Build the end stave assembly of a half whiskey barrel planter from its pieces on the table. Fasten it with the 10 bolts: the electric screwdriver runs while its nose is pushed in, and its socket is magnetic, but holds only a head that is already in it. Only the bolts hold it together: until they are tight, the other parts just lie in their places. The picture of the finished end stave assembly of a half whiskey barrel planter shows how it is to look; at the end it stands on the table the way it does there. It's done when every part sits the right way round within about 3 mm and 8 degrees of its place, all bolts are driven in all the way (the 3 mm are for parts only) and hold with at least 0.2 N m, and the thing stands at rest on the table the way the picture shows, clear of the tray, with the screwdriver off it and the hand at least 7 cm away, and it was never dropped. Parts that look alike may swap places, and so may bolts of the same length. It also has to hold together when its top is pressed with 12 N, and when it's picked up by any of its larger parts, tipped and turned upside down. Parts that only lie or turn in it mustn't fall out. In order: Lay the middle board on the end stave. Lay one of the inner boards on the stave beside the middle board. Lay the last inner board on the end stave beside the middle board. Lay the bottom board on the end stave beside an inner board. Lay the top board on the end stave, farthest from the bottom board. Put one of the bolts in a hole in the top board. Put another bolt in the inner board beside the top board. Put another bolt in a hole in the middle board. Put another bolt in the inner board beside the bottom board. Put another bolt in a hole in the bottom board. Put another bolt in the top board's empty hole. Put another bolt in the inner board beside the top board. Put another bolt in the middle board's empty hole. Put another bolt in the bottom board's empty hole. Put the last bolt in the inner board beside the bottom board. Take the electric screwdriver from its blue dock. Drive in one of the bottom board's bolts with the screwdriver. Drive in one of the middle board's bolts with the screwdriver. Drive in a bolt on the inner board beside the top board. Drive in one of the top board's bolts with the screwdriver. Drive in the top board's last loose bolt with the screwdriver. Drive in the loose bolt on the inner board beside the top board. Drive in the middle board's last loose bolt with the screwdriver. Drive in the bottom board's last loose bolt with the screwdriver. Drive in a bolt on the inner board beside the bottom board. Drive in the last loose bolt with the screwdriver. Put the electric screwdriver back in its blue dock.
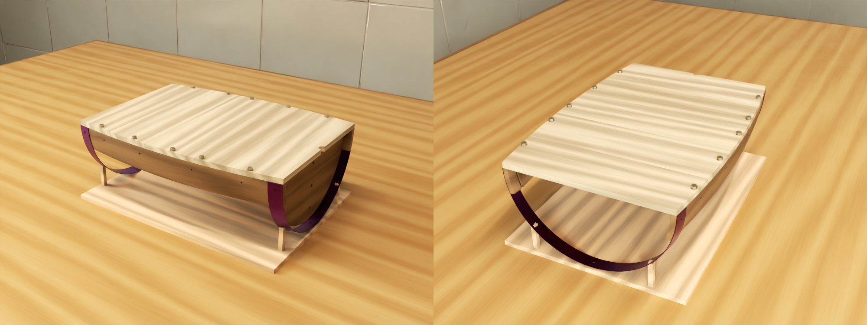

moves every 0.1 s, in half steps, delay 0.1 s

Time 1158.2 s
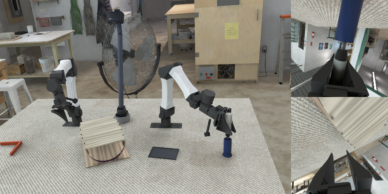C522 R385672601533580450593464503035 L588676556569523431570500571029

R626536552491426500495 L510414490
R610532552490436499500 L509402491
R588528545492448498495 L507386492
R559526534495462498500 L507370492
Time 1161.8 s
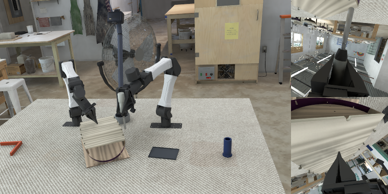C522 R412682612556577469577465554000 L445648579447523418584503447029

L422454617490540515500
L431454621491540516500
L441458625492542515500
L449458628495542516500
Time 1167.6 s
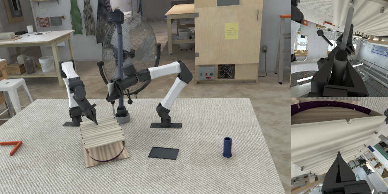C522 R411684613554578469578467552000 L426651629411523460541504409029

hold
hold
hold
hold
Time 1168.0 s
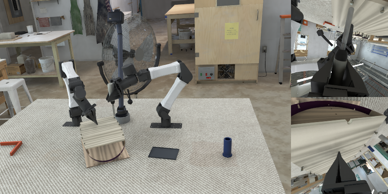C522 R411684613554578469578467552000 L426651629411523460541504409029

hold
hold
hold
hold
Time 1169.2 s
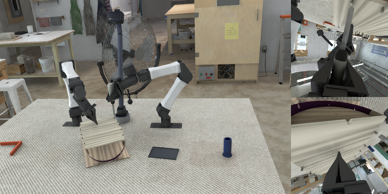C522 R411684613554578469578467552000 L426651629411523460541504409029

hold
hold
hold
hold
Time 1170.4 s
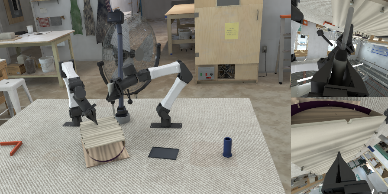C522 R411684613554578469578467552000 L426651629411523460541504409029

hold
hold
hold
hold
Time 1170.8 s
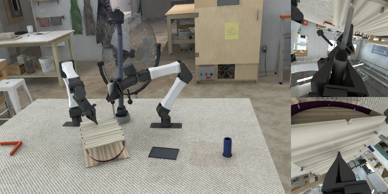C522 R411684613554578469578467552000 L426651629411523460541504409029

hold
hold
hold
hold
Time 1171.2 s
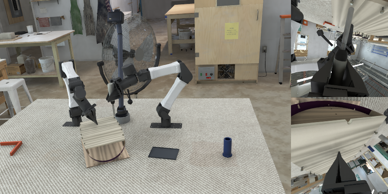C522 R411684613554578469578467552000 L426651629411523460541504409029

hold
hold
hold
hold
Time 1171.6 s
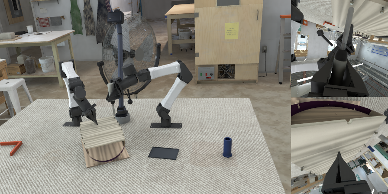C522 R411684613554578469578467552000 L426651629411523460541504409029

hold
hold
hold
hold
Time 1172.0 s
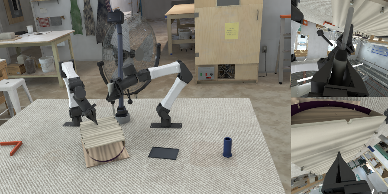C522 R411684613554578469578467552000 L426651629411523460541504409029

hold
hold
hold
hold
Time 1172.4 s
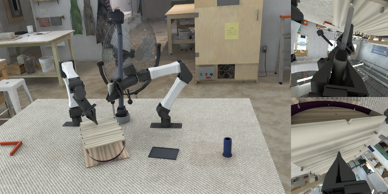C522 R411684613554578469578467552000 L426651629411523460541504409029

hold
hold
hold
hold
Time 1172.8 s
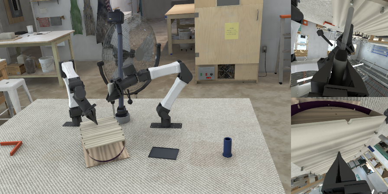C522 R411684613554578469578467552000 L426651629411523460541504409029

hold
hold
hold
hold
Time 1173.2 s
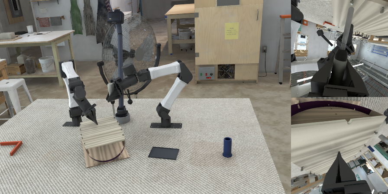C522 R411684613554578469578467552000 L426651629411523460541504409029

hold
hold
hold
hold
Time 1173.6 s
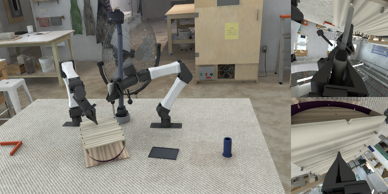C522 R411684613554578469578467552000 L426651629411523460541504409029

hold
hold
hold
hold
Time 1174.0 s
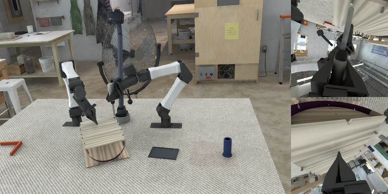C522 R411684613554578469578467552000 L426651629411523460541504409029

hold
hold
hold
hold
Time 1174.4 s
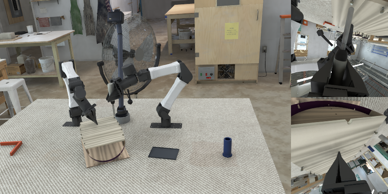C522 R411684613554578469578467552000 L426651629411523460541504409029

hold
hold
hold
hold
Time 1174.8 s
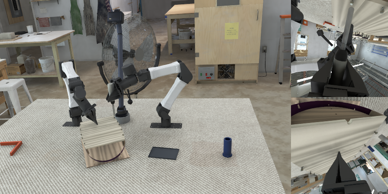C522 R411684613554578469578467552000 L426651629411523460541504409029

hold
hold
hold
hold
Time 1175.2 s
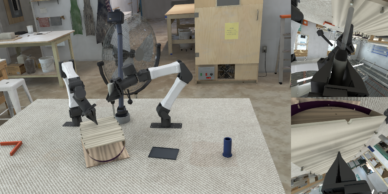C522 R411684613554578469578467552000 L426651629411523460541504409029

hold
hold
hold
hold
hold
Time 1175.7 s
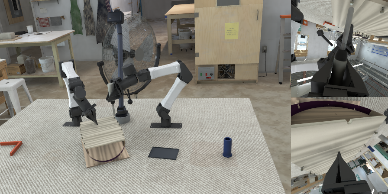C522 R411684613554578469578467552000 L426651629411523460541504409029

hold
hold
hold
hold
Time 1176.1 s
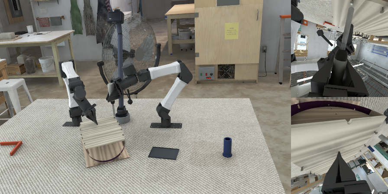C522 R411684613554578469578467552000 L426651629411523460541504409029

hold
hold
hold
hold
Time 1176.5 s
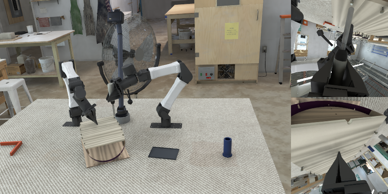C522 R411684613554578469578467552000 L426651629411523460541504409029

L490450499
L485452497499498519500
L485458497
L486464496500498516500
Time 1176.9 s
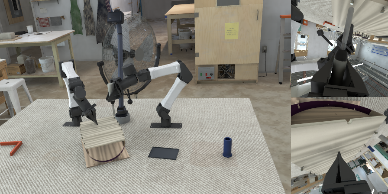C522 R411684613554578469578467552000 L425651629411523460542504409029

L490462499498500517500
L492460498
R478544530 L492462498
L493464499498500517500
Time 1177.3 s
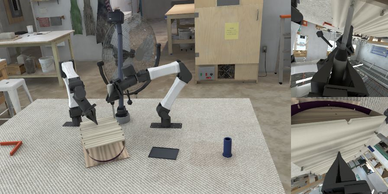C522 R411684613554578469578467552000 L425653629411524460542504409029

L495466498499500514500
L496470502498500513500
L499478503498500508500
L503488501498500505500
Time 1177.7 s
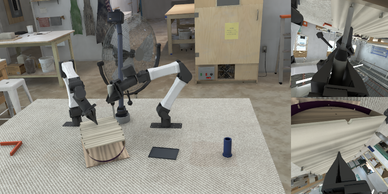C522 R411684613554578469578467552000 L425654630411524460542504409029

L500486500
L494480497
L489476497499500507500
L486474496
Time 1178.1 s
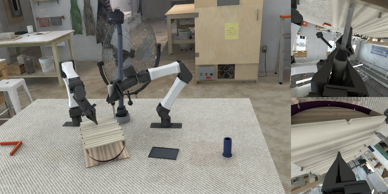C522 R411684613554578469578467552000 L425654629412524460542504409029

L488474495
L491474496499502510500
hold
hold
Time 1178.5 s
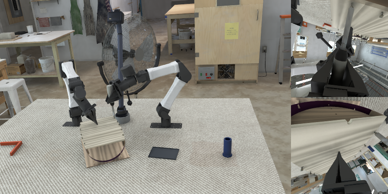C522 R411684613554578469578467552000 L425654629412525461541504409029

hold
hold
hold
hold
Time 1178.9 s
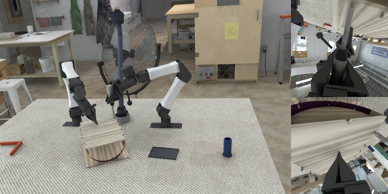C522 R411684613554578469578467552000 L424654629411525461541504409029

hold
hold
hold
hold
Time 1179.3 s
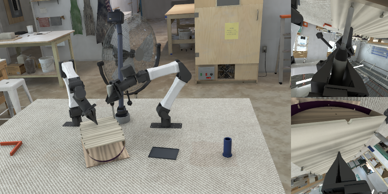C522 R411684613554578469578467552000 L424654629411525461541504409029

hold
hold
hold
hold
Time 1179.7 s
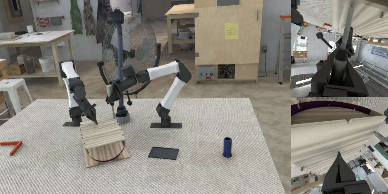C522 R411684613554578469578467552000 L424654629411525461541504409029

hold
hold
hold
hold
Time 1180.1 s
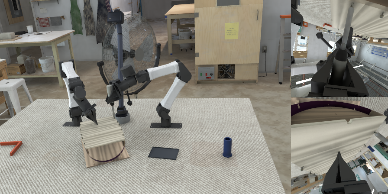C522 R411684613554578469578467552000 L424654629411525461541504409029

hold
hold
hold
hold
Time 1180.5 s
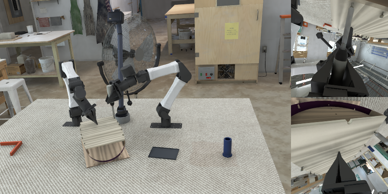C522 R411684613554578469578467552000 L424654629411525461541504409029

hold
hold
hold
hold
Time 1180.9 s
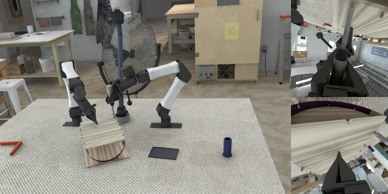C522 R411684613554578469578467552000 L424654629411525461541504409029

hold
hold
hold
hold
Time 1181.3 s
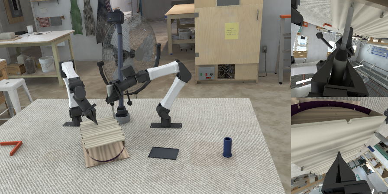C522 R411684613554578469578467552000 L424654629411525461541504409029

hold
hold
hold
hold
